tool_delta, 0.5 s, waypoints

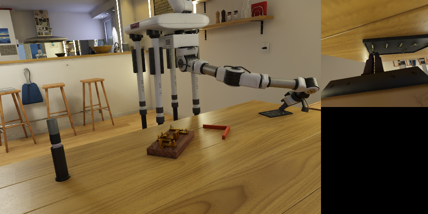R 672 376 1283, -22 67 71, -92 11 -38, 4. Base. Camera 399, -2 24 97, 100 7 0

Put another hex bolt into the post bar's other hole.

R495501496500500500501 B500500500
